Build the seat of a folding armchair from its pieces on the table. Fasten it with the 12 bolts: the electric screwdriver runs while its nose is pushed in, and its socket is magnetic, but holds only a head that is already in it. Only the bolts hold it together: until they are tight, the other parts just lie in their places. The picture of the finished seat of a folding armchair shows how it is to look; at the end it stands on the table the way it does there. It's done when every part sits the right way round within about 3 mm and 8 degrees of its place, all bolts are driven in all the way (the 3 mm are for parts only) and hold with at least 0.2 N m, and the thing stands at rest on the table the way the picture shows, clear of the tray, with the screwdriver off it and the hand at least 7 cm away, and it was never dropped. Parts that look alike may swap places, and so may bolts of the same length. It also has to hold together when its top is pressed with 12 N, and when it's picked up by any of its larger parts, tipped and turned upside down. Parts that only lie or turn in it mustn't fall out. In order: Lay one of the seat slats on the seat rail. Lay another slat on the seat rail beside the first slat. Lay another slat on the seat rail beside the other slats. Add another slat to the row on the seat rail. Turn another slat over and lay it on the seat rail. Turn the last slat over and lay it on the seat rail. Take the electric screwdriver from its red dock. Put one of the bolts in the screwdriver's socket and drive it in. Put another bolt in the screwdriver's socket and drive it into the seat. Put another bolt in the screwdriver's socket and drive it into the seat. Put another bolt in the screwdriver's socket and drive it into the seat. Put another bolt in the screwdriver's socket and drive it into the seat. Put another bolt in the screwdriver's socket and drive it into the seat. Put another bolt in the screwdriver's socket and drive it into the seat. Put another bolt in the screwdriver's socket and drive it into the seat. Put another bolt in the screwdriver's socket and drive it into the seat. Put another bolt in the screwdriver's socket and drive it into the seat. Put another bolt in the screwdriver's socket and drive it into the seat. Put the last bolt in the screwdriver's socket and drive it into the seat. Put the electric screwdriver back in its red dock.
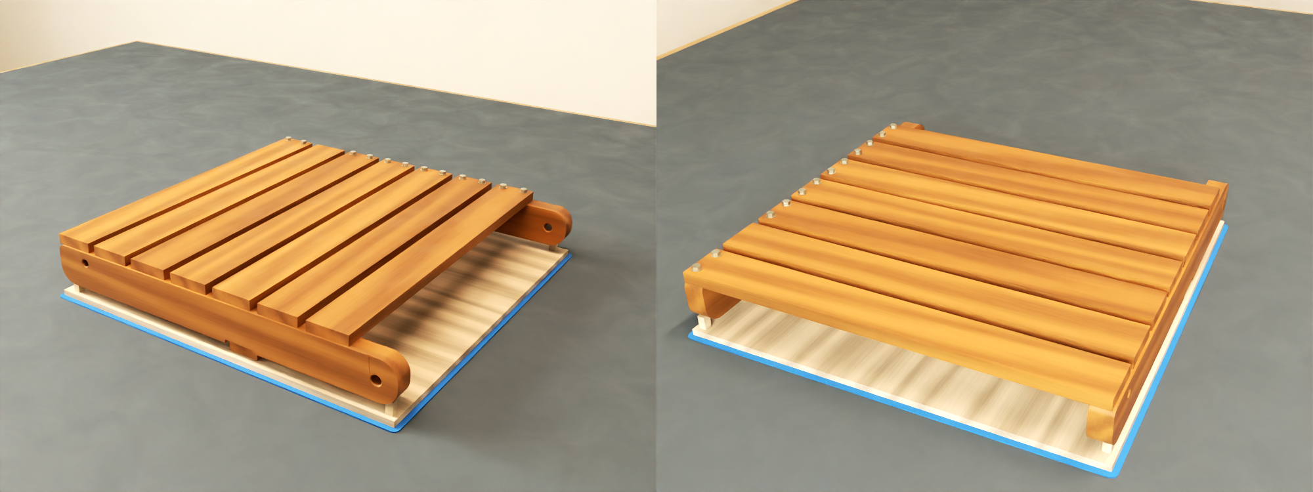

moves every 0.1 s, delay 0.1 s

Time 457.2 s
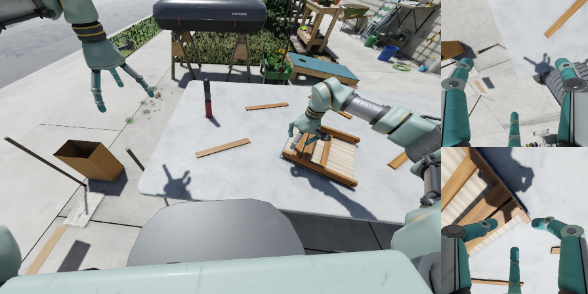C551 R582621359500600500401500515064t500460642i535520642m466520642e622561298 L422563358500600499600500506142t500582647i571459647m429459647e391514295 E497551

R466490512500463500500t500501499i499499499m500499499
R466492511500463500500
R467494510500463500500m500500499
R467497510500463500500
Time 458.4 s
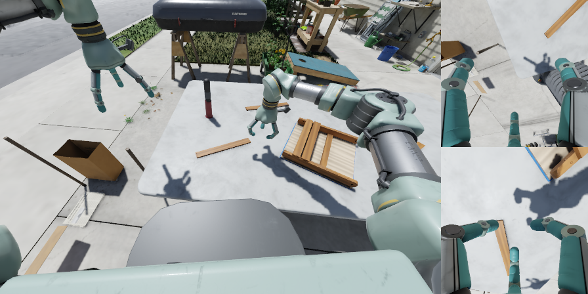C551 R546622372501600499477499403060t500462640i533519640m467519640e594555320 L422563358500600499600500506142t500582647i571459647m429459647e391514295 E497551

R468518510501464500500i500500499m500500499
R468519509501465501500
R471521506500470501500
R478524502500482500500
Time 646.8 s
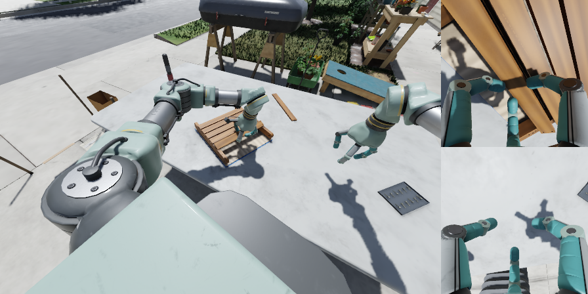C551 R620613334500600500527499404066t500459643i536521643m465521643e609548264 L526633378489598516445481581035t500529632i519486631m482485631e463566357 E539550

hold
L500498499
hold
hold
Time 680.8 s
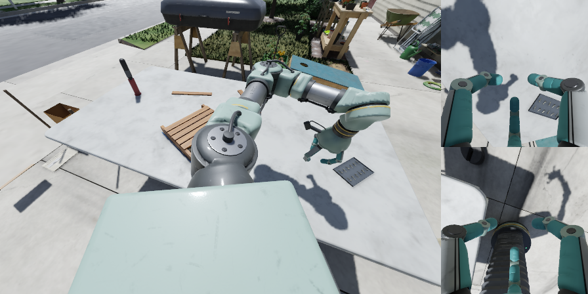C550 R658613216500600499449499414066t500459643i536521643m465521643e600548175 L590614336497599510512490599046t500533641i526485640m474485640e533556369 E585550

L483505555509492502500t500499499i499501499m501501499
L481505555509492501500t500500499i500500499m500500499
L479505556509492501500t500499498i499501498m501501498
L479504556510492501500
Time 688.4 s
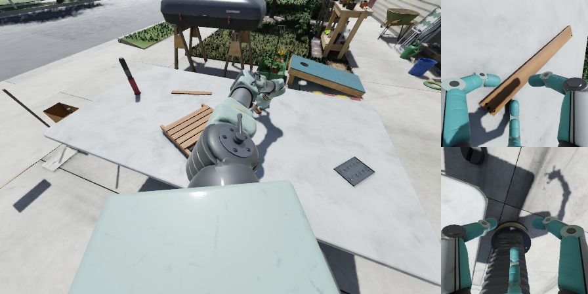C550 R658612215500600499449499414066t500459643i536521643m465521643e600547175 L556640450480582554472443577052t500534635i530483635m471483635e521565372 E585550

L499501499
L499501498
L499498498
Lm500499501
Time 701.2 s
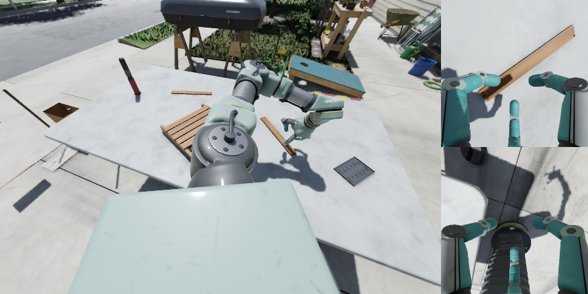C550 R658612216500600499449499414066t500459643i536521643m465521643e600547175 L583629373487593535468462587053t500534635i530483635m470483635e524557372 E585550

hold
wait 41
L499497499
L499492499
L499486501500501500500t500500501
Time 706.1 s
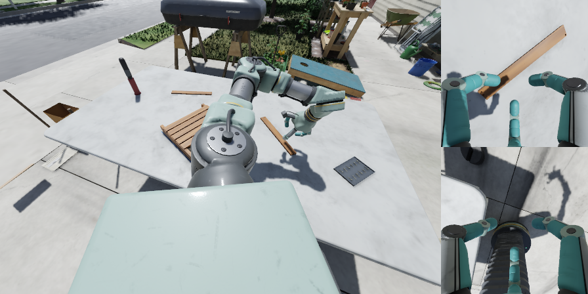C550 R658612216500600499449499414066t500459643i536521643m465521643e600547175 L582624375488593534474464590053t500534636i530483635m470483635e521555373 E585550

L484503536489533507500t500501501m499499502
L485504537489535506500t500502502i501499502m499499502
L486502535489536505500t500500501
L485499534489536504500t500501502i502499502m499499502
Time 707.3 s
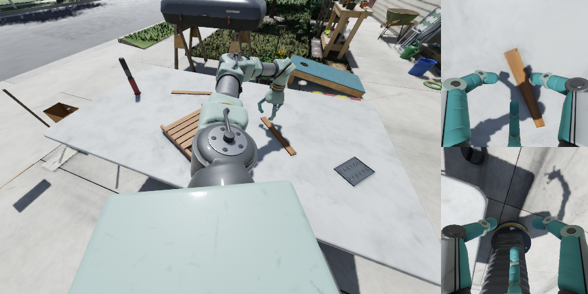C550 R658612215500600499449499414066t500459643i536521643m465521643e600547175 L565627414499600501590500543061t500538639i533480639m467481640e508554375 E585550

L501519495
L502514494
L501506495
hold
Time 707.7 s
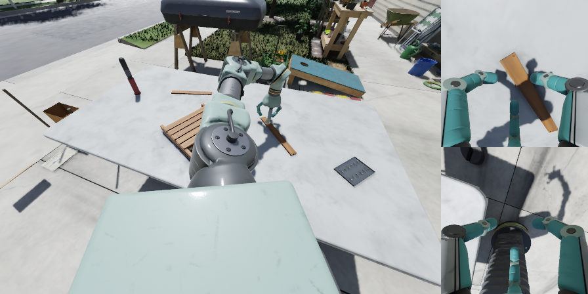C550 R658612215500600499449499414066t500459643i536521643m465521643e600547175 L565634415500600499594500534061t500538639i533480639m467481640e510556375 E585550

hold
hold
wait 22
L500499496
L502500492
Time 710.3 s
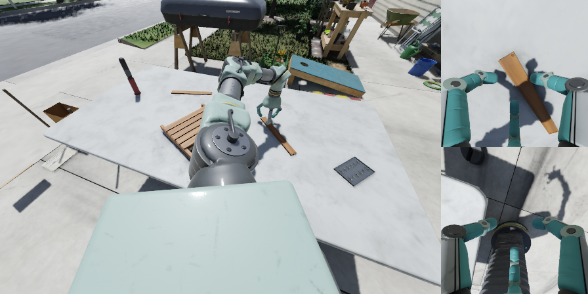C550 R658612215500600499449499414066t500459643i536521643m465521643e600547175 L565635414500600499594500534061t500538639i533480639m467481640e510556375 E585550

L505501484
L509502476
L511502469
L512502464
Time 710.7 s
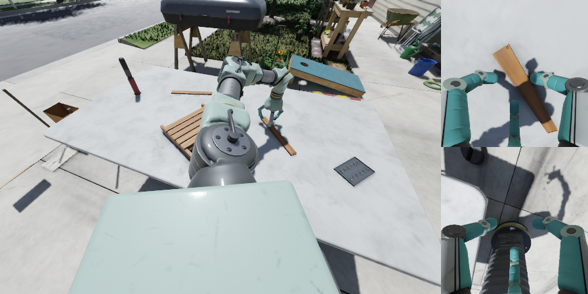C550 R658612215500600499449499414066t500459643i536521643m465521643e600547175 L567636409500600500594500534061t500538639i533480639m467481640e509556375 E585550

L512502462e504497500
L511502462
L509504470
L504507481
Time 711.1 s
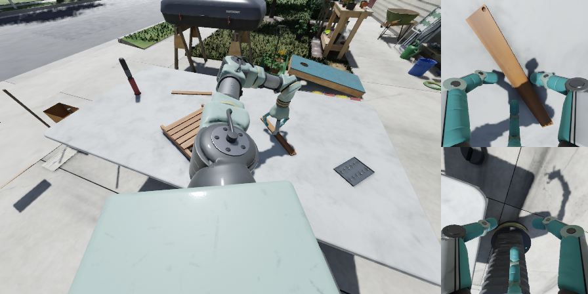C550 R658612215500600499449499414066t500459643i536521643m465521643e600547175 L572638396500600500594500534061t500538639i533480639m467481640e509555375 E585550

L501506491
L500503496
L499501498
hold
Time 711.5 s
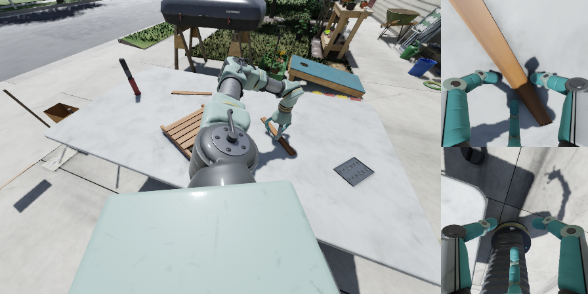C550 R658613216500600499449499414066t500459643i536521643m465521643e600547175 L574640391500600500594500534061t500538639i533480639m467481640e510556375 E585550

hold
hold
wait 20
L499499499
L499501498
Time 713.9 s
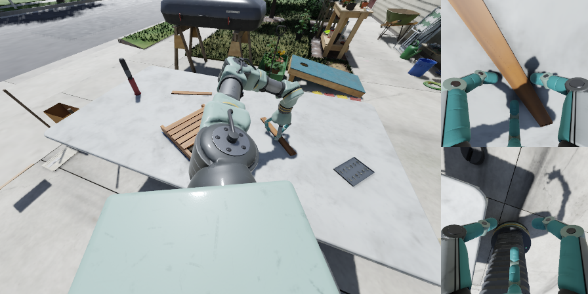C550 R658612215500600499449499414066t500459643i536521643m465521643e600547175 L573641391500600499594500534061t500538639i533480639m467481640e510556375 E585550

L499502499
L499502499
L500501499
L500501499
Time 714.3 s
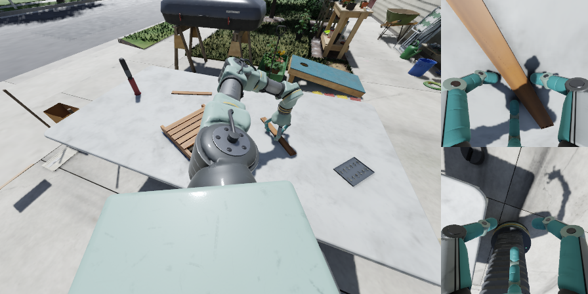C550 R658612215500600499449499414066t500459643i536521643m465521643e600547175 L573642391500600499594500534061t500538639i533480639m467481640e510556375 E585550

L500501498
hold
L499498499i499501500
L499498499
hold
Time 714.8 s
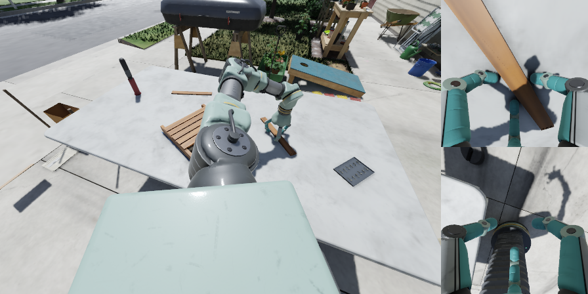C550 R658612216500600499449499414066t500459643i536521643m465521643e600547175 L574643391500600499594500534060t500538639i533481639m467481640e510557375 E585550

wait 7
Lt500498498i498501497m502501497
L499500498t500497499i497502499m503502499
L499501498t500495499i494504498m506504498
L499502498t500493498i492505498m508505498
L499502498t500497499i496502499m504503499
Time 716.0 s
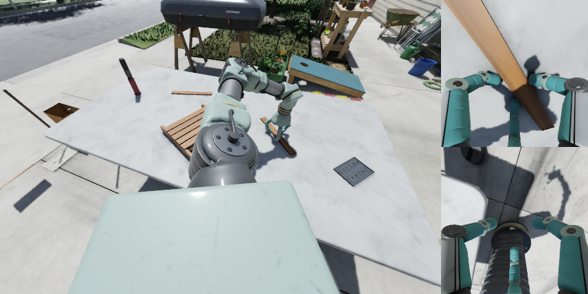C550 R658612216500600499449499414066t500459643i536521643m465521643e600547175 L574643391501600499594500534050t500534638i528484637m472484638e510557375 E585550

L499503499t500497498i496502498m504502498
L499503498t500497499i497502498m503502498
L499503498t500496498i497502497m503502497
L499503498t500493496i493505493m507505493
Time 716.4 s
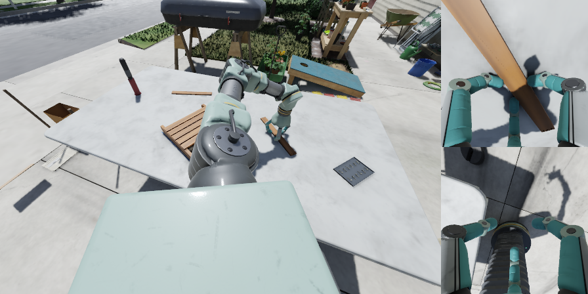C550 R658612216500600499449499414066t500459643i536521643m465521643e600548175 L574644391501600500594499534043t500532636i524486635m476485635e511557375 E585550

Lt500490494
L498500499t500491495
L498497499t500492497
L498493499
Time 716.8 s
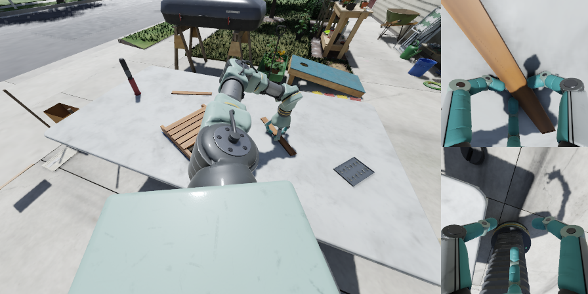C550 R658613216500600499449499414066t500459643i536521643m465521643e600548175 L574645391501600499594500534037t500531633i520486631m480486631e511557375 E585550

L499489499i498505498m502505498
L499486499
L499481500
L499479500
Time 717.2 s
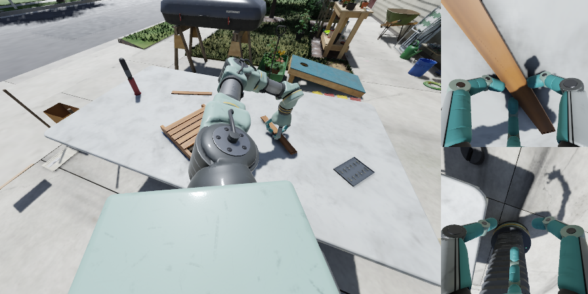C550 R658612215500600499449499414066t500459643i536521643m465521643e600547175 L574641391500600499594500534037t500530633i520486631m480486631e510557375 E585550

L500484499
hold
hold
hold
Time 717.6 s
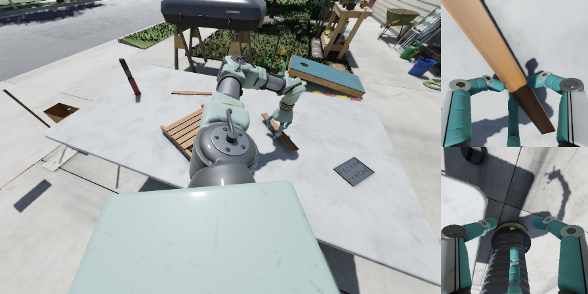C550 R658612215500600499449499414066t500459643i536521643m465521643e600547175 L574637391500600499594500534037t500530633i520486631m480486631e509555375 E585550

L499498499
Lm501506498
Lt500492496
hold
Lt500492497i497504498m503504498
hold
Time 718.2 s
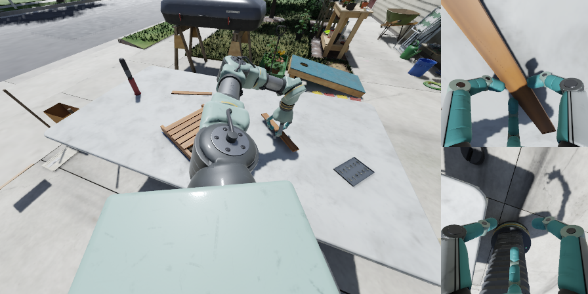C550 R658612216500600499449499414066t500459643i536521643m465521643e600547175 L574637391500600499594500534037t500530633i520486631m480486631e509555375 E585550

hold
hold
hold
Li498505498
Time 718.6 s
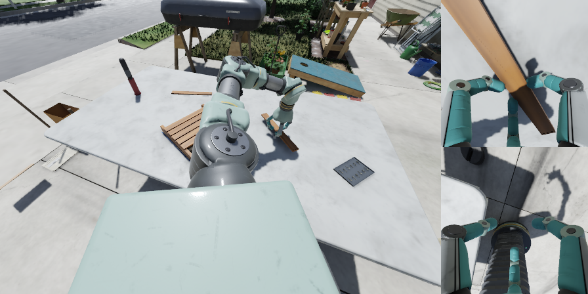C550 R658612215500600499449499414066t500459643i536521643m465521643e600547175 L574637391500600499594500534037t500530633i519485631m480485631e509555375 E585550

hold
hold
hold
hold
hold
hold
hold
hold
hold
hold
Lm502506498
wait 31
L499495499
L499488500
L501479495499499500500
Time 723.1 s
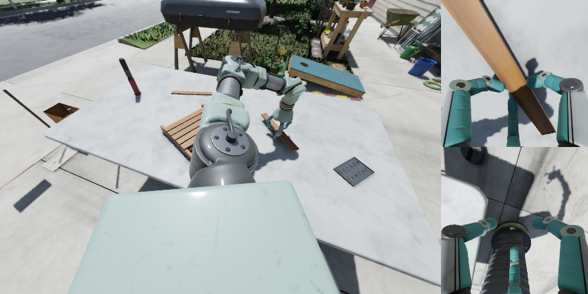C550 R658612215500600499449499414066t500459643i536521643m465521643e600547175 L574636391500600499594500534037t500530633i519485631m480485631e509555375 E585550

L504472484496497501500
L507469471492495502500
L510472459489493503500
L512476451487491504500
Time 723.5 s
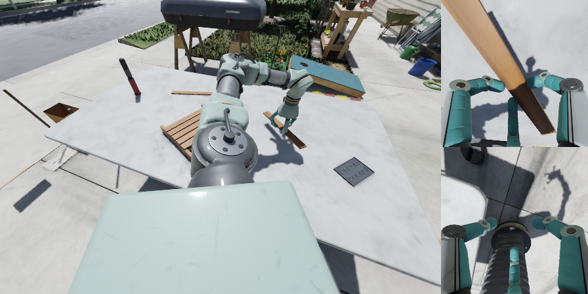C550 R658612215500600499449499414066t500459643i536521643m465521643e600547175 L576626384499600493592504538037t500530633i519485631m480485631e508553375 E585550

L512478446486490505500
L512478444485490505500
L511477444485490505500
L512477445485491505500
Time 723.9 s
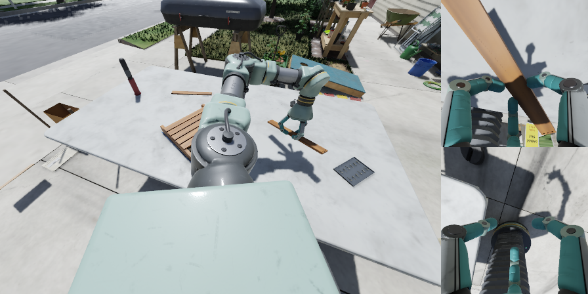C550 R658613216500600499449499414066t500459643i536521643m465521643e600547175 L581618364495597474586517548037t500530633i519485631m480485631e513553375 E585550

L514477445485491506500
L514478445486491507500e524500495
L512480445486491507500
R498498498502500500500 L510481445486491507500
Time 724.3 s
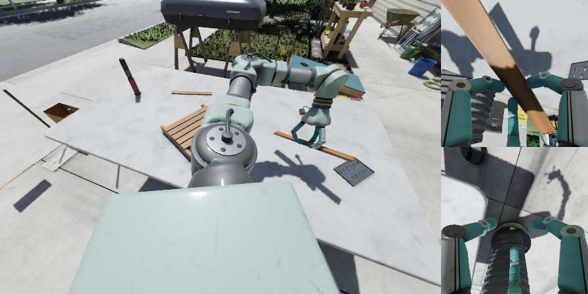C550 R658612216500600499449499414066t500459643i536521643m465521643e600547175 L586610343492589456578533554036t500530633i519485631m480485631e520553374 E585550

R496495497505499499500 L511483444486491507500
R493491495510498498500t500501499 L512483444486492508500
R489485492517496497500 L512481443486492509500
R487480489522495495500i499499499m501499499 L512480443486492509500
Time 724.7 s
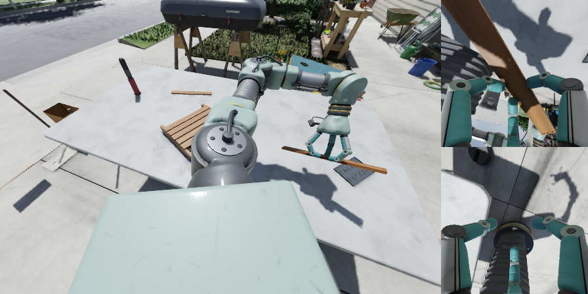C550 R656610215502600508451508413066t500460643i536521643m465521643e600547169 L591603321489579439567551554036t500530633i519485631m480485631e527555371 E585550

R486477488525494494500 L512479445486492509500m502505498
R486477488527494494500 L513479447486493509500
R485478489527494494500 L514479447486494509500e529508486
R485479488527494493500t500500499 L515480446486494510500
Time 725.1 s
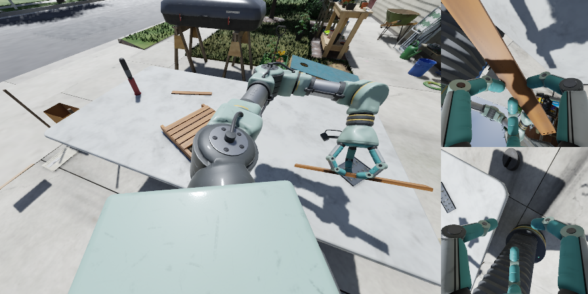C550 R652602212507591540459539418064t500460642i534520642m466520642e595551146 L597595301487565425555568549036t500530633i519485631m480485631e536558368 E585550

R485480487527495492500 L514479446487494511500
R487480486527495492500 L513478446487494511500
R487480487527495491500 L513480445487495511500
R487481489527496491500t500501500i499500499m501500499 L513482446486495511500
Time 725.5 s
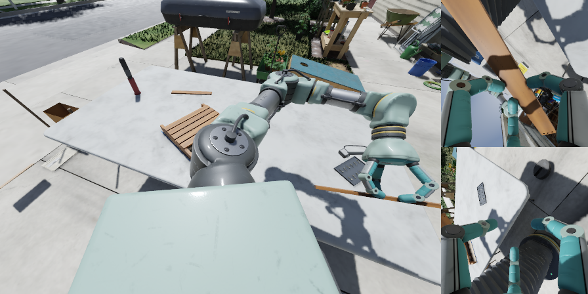C550 R647594209511571569470569434064t500460641i534520642m466520642e585561128 L602587280485549414540582540036t500530633i519485631m480485631e546561362 E585550

R487481490526496491500 L512482447486495511500
R487482491526497490500m500500499 L511482448487496511500
R486481491526497490500 L511481446487496512500
R486482491527498490500 L511481446487497512500
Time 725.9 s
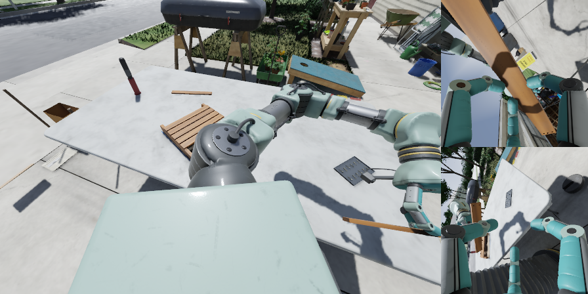C550 R643587206515542589483590460062t500461641i533520641m466520641e575572119 L608580260483531406525593526036t500530633i519485631m481485631e557567354 E585550

R486482491527498490500 L511481446486497512500
R487483494525499490500 L511482448487498511500
R489484500523499490500 L511483450487498511500
R493486510518499492500 L509485456489499510500
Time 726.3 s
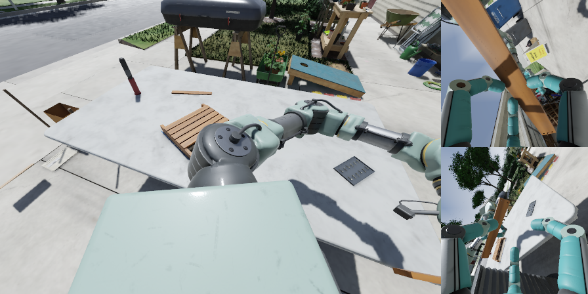C550 R638579203517508598496600492062t500461641i533520641m466520641e566585116 L613573240483512402509599510036t500530633i519485631m481485631e567573342 E585550

R497490520510500496500 L507488468492499508500
R500492526504500499500 L504491481495499505500
R501495523 L500495492
R501497516
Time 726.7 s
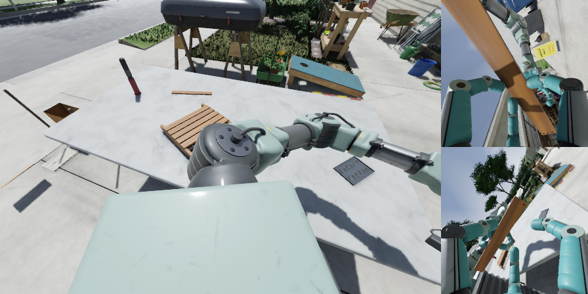C550 R638576210516495598501600505062t500461641i533520641m466520641e566593121 L616569228483500401499600501036t500530633i519485631m481485631e572577332 E585550

R500498508
hold
hold
hold
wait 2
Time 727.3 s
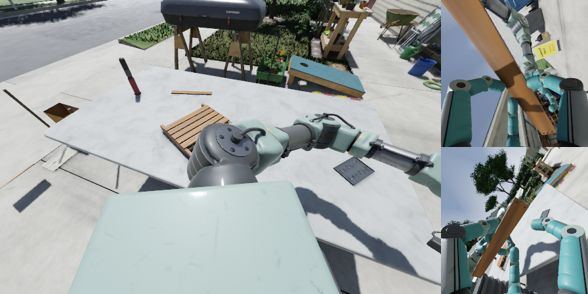C550 R638575213516495598501600505062t500461641i533520641m466520641e568593123 L615569228483500401499600500036t500530633i519485631m481485631e573578332 E585550

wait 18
R496498501
R492498503
R484498506501500500500
R473499510502500499500
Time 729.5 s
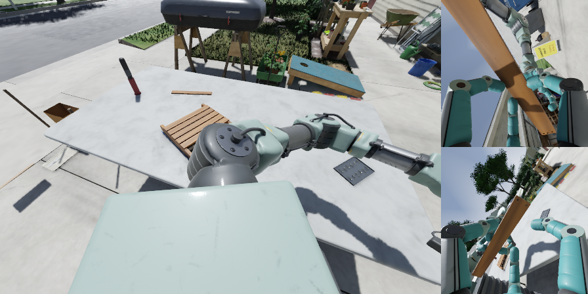C550 R636575213516495599501600505062t500461641i533520641m466520641e567593122 L615569228483500401499600500036t500530633i519485631m481485631e573578332 E585550

R463499513503500499500
R458498514504499499500
R459497514504499499500
R464498515504499499500
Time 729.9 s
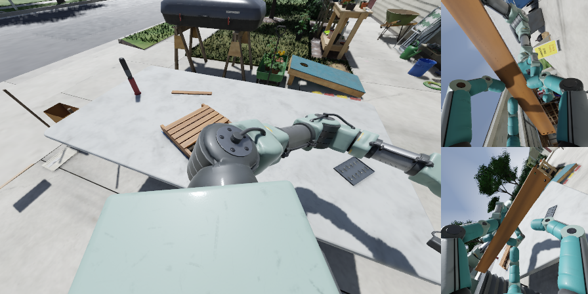C550 R623575218516491598502600509062t500461641i533520641m466520641e561597119 L615569228483500401500600500036t500530633i519485631m481485631e573578332 E585550

R473498517
R486498516
R496497516
R501497515
